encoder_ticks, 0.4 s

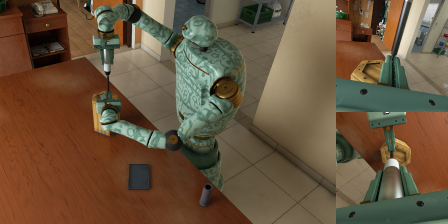R joints 135 20 -99 72 -106 129 -74, 522 -113 439, 0 0 -100, 99 -17 0, 31. L joints 67 11 -56 67 -65 73 -101, 524 -103 264, -26 -97 0, -97 26 1, 2. Torso joints 280. Base. Camera 835 1080 1133, -38 -69 -62, -90 42 9
3580,2272,918,2864,843,3514,1210,31,2810,2174,1405,2808,1313,2881,894,2,280,0,0,2048

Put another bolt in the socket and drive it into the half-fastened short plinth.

3582,2271,917,2863,844,3515,1209,0,2816,2177,1408,2816,1314,2877,908,5,281,0,0,2048
